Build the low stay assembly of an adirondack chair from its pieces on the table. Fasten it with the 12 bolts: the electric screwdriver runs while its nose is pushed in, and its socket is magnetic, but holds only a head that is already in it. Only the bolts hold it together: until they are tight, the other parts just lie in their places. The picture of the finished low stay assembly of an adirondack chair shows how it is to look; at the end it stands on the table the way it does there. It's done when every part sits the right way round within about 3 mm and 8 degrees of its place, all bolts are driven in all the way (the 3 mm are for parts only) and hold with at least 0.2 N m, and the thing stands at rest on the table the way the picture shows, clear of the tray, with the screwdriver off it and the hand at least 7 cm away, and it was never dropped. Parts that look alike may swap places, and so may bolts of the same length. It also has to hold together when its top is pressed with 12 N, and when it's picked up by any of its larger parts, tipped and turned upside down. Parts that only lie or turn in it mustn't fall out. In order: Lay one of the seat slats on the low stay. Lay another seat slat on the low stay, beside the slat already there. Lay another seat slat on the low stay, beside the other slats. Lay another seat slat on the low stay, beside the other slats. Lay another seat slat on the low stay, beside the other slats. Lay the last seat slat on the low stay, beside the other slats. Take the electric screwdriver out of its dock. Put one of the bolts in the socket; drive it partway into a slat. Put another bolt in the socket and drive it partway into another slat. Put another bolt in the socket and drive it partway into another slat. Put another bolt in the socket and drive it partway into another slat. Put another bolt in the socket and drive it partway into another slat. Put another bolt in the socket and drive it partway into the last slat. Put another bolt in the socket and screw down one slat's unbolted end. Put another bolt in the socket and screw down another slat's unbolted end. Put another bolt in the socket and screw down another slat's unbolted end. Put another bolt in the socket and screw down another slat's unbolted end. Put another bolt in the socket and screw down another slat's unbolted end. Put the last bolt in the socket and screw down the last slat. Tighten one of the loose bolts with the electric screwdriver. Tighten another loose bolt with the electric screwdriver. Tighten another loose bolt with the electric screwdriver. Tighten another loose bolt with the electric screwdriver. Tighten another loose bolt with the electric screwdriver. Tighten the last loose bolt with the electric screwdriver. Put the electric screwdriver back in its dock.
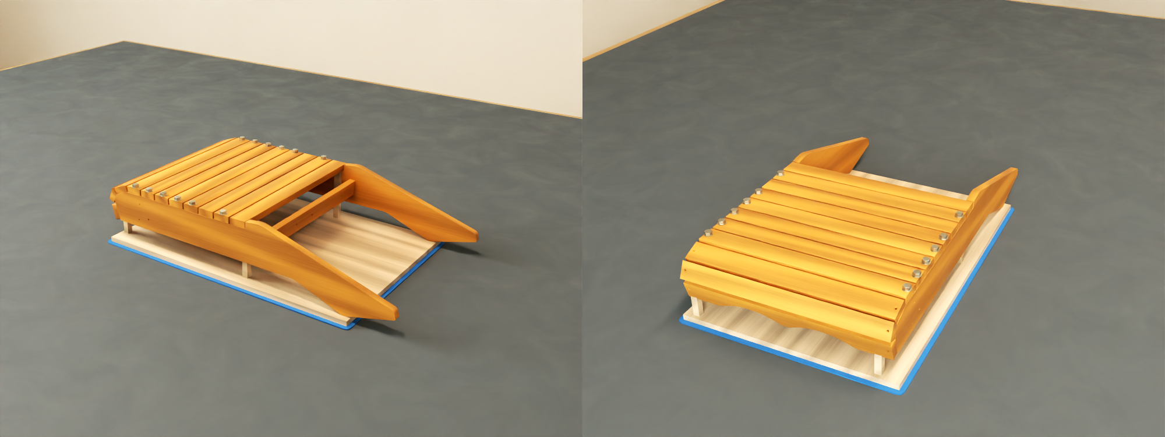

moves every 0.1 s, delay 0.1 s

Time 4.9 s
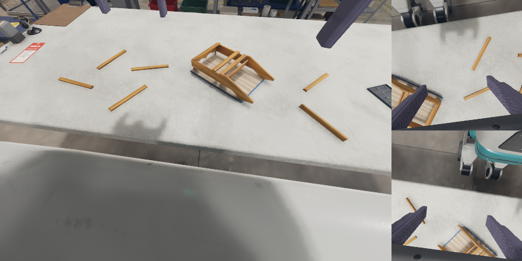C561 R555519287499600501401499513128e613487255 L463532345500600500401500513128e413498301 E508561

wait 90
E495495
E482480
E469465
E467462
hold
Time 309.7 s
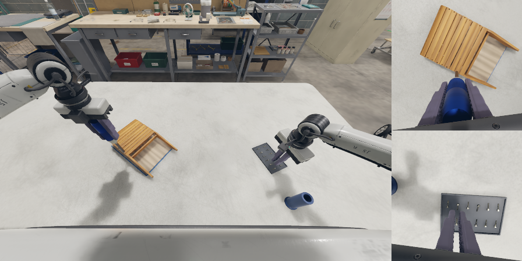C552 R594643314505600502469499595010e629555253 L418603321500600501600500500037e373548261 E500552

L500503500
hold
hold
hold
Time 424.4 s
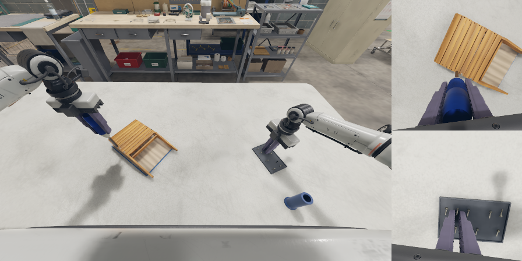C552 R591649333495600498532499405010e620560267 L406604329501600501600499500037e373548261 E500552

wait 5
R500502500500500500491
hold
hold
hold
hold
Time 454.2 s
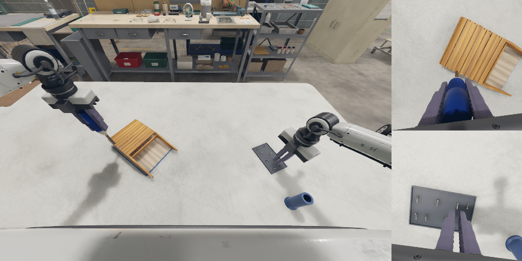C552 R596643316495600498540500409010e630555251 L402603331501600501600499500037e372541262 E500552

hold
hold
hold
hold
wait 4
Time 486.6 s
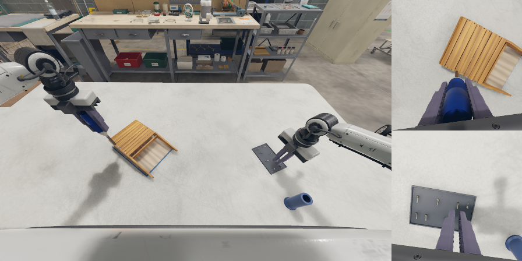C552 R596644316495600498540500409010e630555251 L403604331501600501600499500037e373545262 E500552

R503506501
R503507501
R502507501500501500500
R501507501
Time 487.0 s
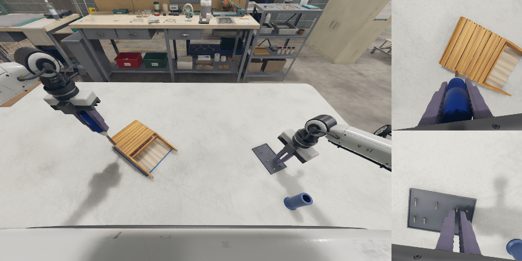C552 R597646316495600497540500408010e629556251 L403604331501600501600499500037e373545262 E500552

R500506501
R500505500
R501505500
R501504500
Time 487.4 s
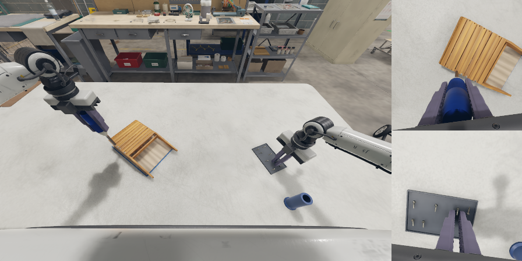C552 R598649317495600497540500408010e629557252 L403604331501600501600499500037e373545262 E500552

hold
R500502499
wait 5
Re498510497
hold
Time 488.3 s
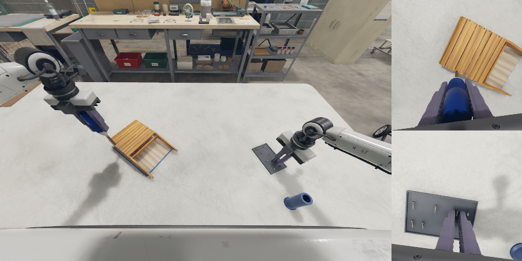C552 R598649317495600498539500408010e629558252 L403604331501600501600499500037e373545262 E500552

hold
hold
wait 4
R500502499499500500491
hold
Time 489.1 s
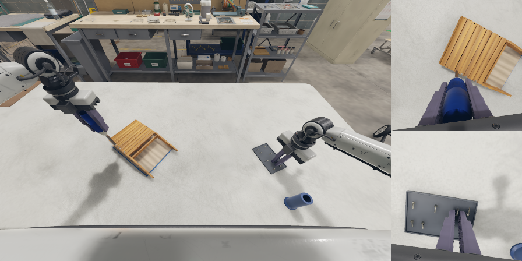C552 R598649317495600498539500408010e628560251 L403604331501600501600499500037e373545262 E500552

hold
hold
R500502499
hold
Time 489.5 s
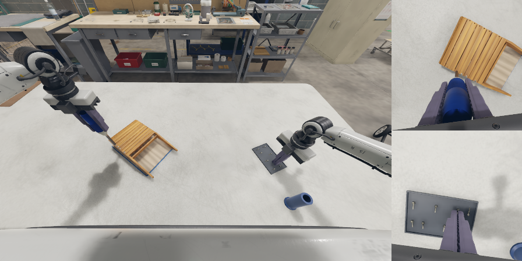C552 R598649317495600497539499408001e628560251 L403604331501600501600499500037e373545262 E500552

hold
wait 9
R500501499
R500498499 L500496500
R498493499500498501500 L502490499
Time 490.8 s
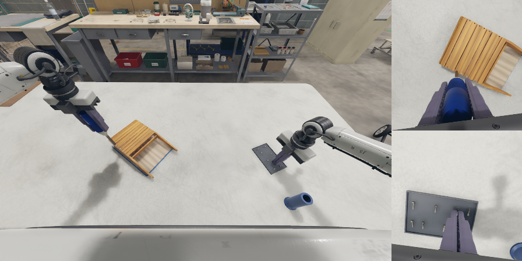C552 R598649317495600497539499408002e628560251 L403604331501600501600499500037e373545262 E500552

R489484499501490505500 L507479498
R479479498502482509500 L515473496
R471484497504476513500 L529480491
R466491496506472515500 L539489488
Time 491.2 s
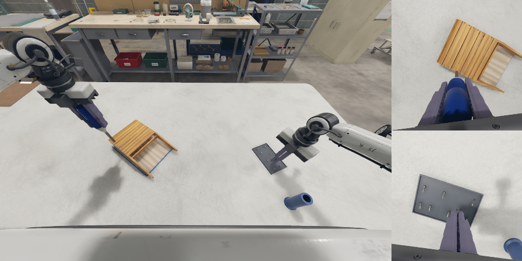C552 R591642316486599497556506418002e629558250 L408595330501600501600499501037e373543263 E500552

R464493495507471515500 L543493488
R464493494508471515500 L543493488
R465493495510471516500 L543494487
R465493495512472516500 L543493487e512494517
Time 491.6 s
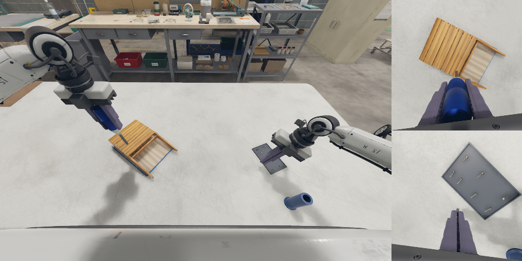C552 R575639313465594497582529452002e630558248 L427592324500600501600500501037e377544268 E500552

R465493495514473516500 L544493488e514489519
R465493495516474516500 L544493488e516488520
R465492496517475515500 L543494488e518489520
R465491496518475515500 L543493488e520490521
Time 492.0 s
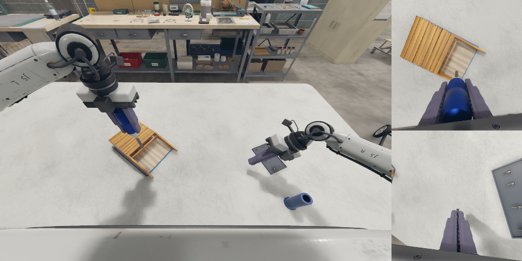C552 R559636311444583499583555496002e630560247 L446590319500600501600500501037e383541277 E500552

R465491496520476515500 L543493488e522487521
R466491496521478515500 L542493488
R466491495522479515500 L542492488
R466492494524480515500 L543493488e530491520
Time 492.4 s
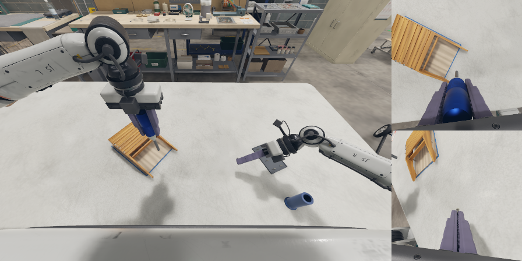C552 R542630309426567499559566547002e627566246 L467586313500600501600500501037e397535289 E500552

R466491495525482516500 L543493487e531482518
R466491495525483516500 L542493487
R467491495526485515500 L542493488
R467491495528487514500 L543494488
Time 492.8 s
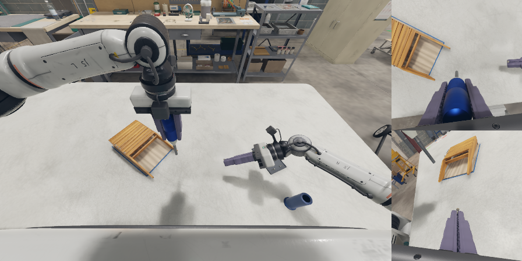C552 R529628307413550500530554579002e623574244 L484585308500600500600500501037e408531295 E500552

R467490495529488514500 L543493488
R468490495528489514500 L541494488
R474492495524492513500 L535495490
R479494496519495510500 L527496493
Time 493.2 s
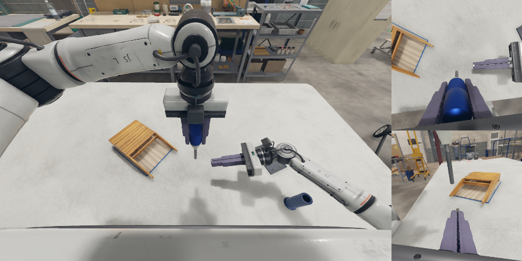C552 R515624304404530501507520598002e616585241 L502583303500600500600500500037e426529300 E500552

R485496498514497507500 L517501496
R490497499509498504500 L508506498
R494498499505499502500 L503506499
R497499499503499501500
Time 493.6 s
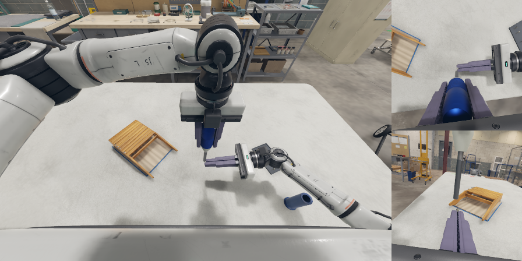C552 R509622303402520501502501600002e610591239 L509584301501600500600499501037e434529301 E500552

L500500499
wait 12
L500499500
hold
hold
hold
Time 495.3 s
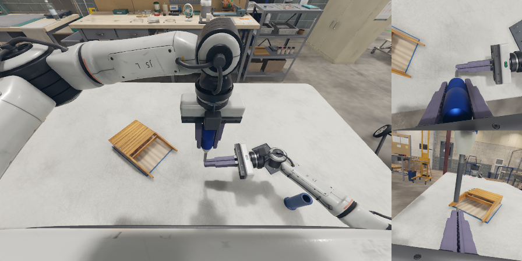C552 R509622303402519501501500600002e609591239 L509585301501600500600499500037e434529301 E500552

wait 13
L500499500
L500501502
L500504504
L500505504
L500505503
R500499500 L500504501
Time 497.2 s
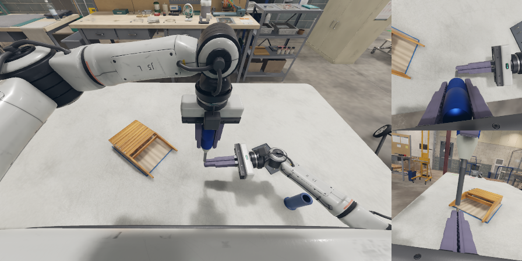C552 R509622303402519501501500600002e609591239 L509587303501600500600499500037e434530301 E500552

L500503500
L500501500
L500501500
hold
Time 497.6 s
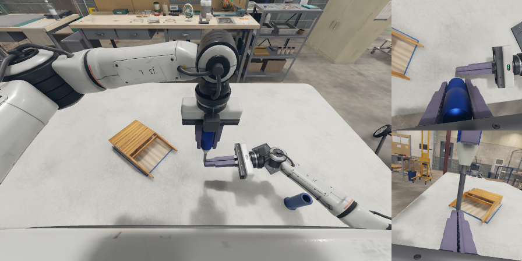C552 R509622303402519501501500600002e609591239 L509589303501600500600499501037e433531301 E500552

hold
L500500500
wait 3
Le499496500
hold
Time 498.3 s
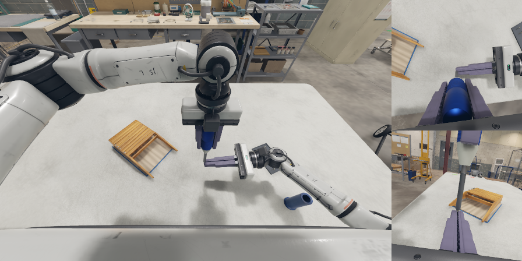C552 R509622303402520501501500600002e609591239 L509589303501600500600499501037e433531301 E500552

hold
hold
R500499500500500501500
hold
hold
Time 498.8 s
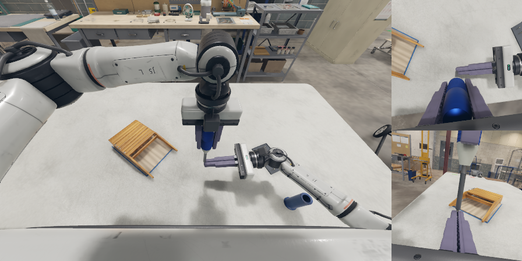C552 R509622303402520501501500600002e609591239 L509589303501600500600499500037e433530301 E500552

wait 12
L501500500
L503500500
hold
L502499500
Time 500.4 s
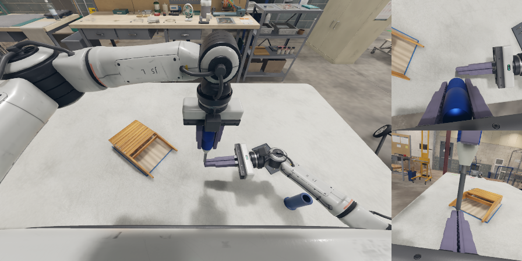C552 R509622303402519501501500600002e609591239 L510589303500600500600500501037e434530301 E500552

L499499499
L497499498
L497500498
hold
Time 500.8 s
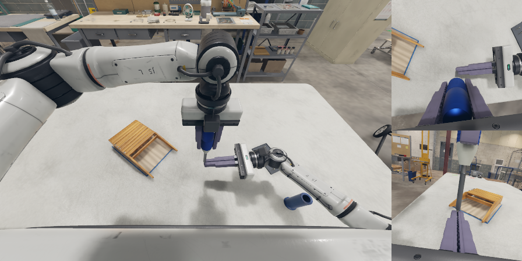C552 R509622303402519501501500600002e609591239 L509589303501600501600499500037e433530301 E500552

L500500501
L502499503
R500499500 L502500503
hold
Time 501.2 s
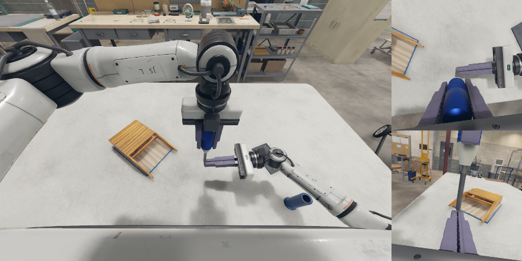C552 R509622303402519501501500600002e609591239 L509589303500600500600500500037e433530301 E500552

L500499500
L499499499
hold
L500500500500502500500
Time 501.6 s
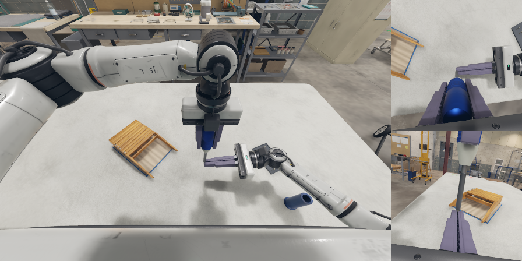C552 R509622303402519501501500600002e609591239 L509589303501600500600499500037e433530301 E500552

L500500500500517500500
L500500500500535500500
L500499500500544500500
L500499500500545499500
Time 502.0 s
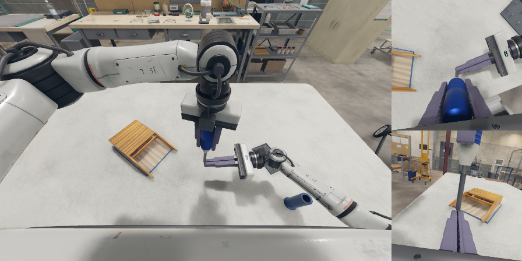C552 R509622303402519501501500600002e609591239 L509589303500600499594500465037e434531301 E500552

L500500500500545499500
L500500499500545500500
L501499499500542500500
hold
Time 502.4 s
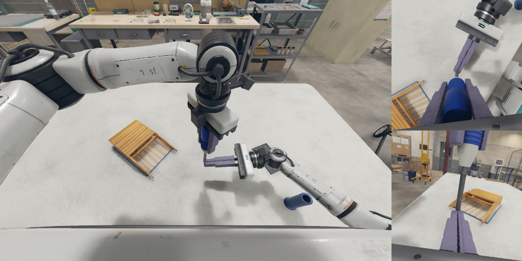C552 R509622303402519501501500600001e609591239 L509589302500600500550500414037e433531301 E500552

L500499500500500499500
L500500500500491499500
L500500500500490500500
L500500500500494500500
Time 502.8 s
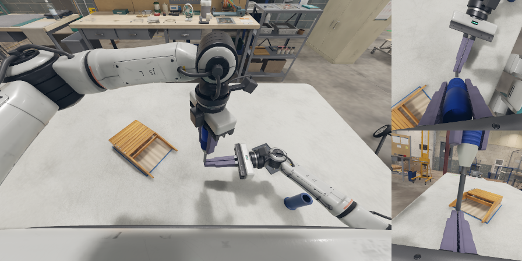C552 R509622303402519501501500600002e609591239 L509589302501600500547499412037e433532301 E500552

hold
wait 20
R500500500500500500514
R500500500500500500508
hold
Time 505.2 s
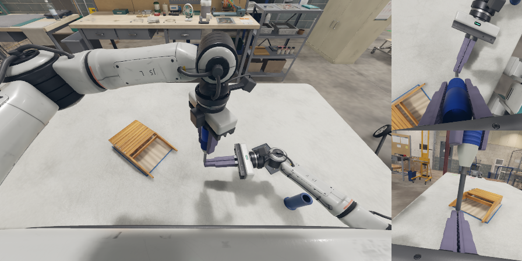C552 R509622303402519501501500600002e609591239 L508590302500600500550499414037e433532301 E500552

hold
hold
hold
hold
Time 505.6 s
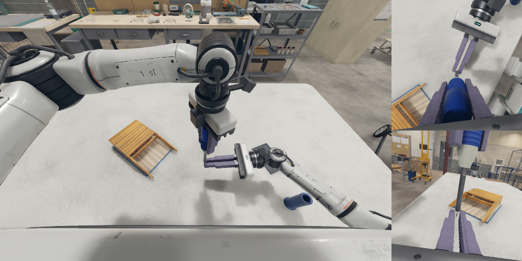C552 R509622303402519501501500600010e609591239 L509590302501600500550499414037e433532301 E500552

hold
L500498499
L500497499
L500494500
L501491500
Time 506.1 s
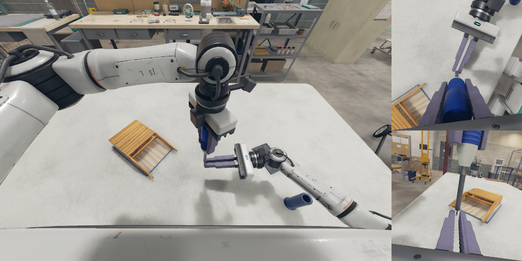C552 R509622303402519501501500600010e609591239 L508589302501600500550499414037e433532301 E500552

L501489500
L500489500
L500492500
L500496500
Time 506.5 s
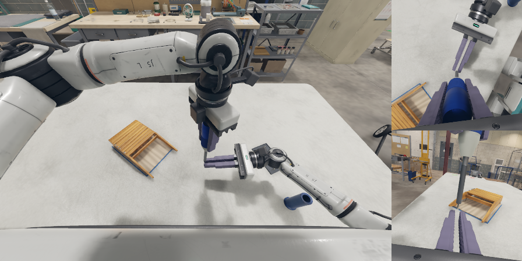C552 R509622303402519501501500600010e609591239 L509585302501600500550500414037e434530301 E500552

hold
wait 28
L500498500
R503499500 L499494500
R510498500499500500500 L495491502500499500500
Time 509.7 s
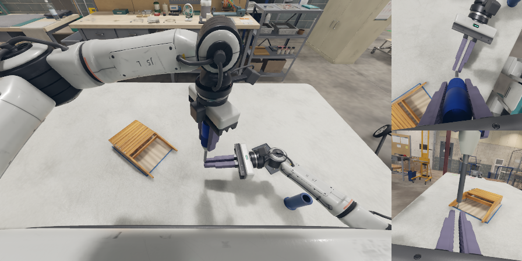C552 R509622303402519501501500600010e609591239 L509585302501600500550499414037e434529301 E500552

R524498502494501497500 L481495506500495500500
R535499504487503493500 L468500509500491500500
R534502506479506490500 L461502511500489500500
R529506507473508487500 L460503511500489500500
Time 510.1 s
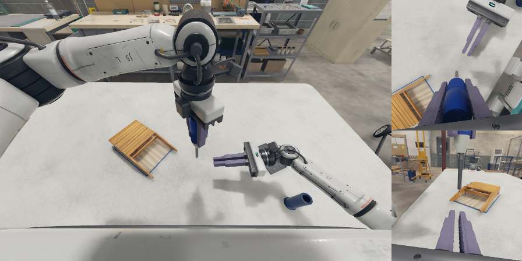C552 R522622305404529501507519598010e617584239 L496584306501600500560499420037e422529299 E500552

R527507508472510486500 L461504510500490500500
R527508509472512486500 L462504510499490501500
R527508509472514486500 L462503510499489501500
R527507508473515486500 L462503510500489501500
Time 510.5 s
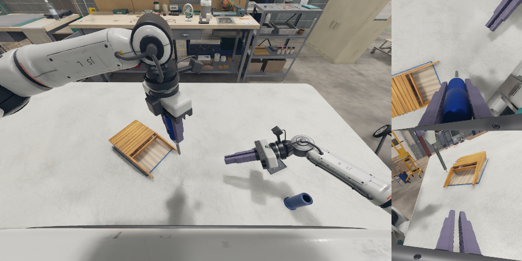C552 R532625308412547501527550582010e623575242 L481586310501600499571499429037e410531296 E500552

R527507508474516486500 L461504510500490500500
R528507508475517486500 L461504510500490500500e470500482
R528507509476519485500 L461503510500489501500
R528506508477521485500 L462503510500489501500
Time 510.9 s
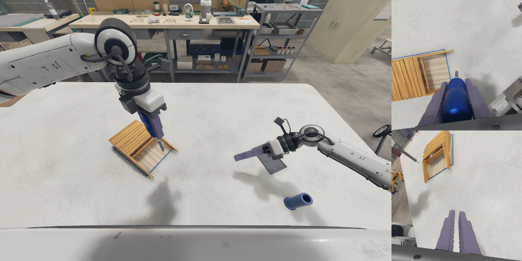C552 R544628312424565500557567547010e627567246 L464588315501600500582499442037e396532288 E500552

R528506508479522486500 L462504510500490500500
R528506509480522486500 L461503510500490500500
R528506509481524485500 L462503510500489501500
R528506508482525485500 L462503511500489501500
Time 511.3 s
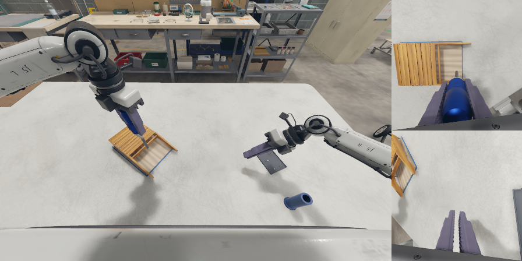C552 R557631317440580499580560502010e628562249 L447590319501600500590499456037e385534279 E500552

R528506508483526486500 L462503510500490500500
R528505509485527486500 L462503510501490500500
R529505509487527485500 L461503510501489501500
R529505508488528485500 L461504510500489501500
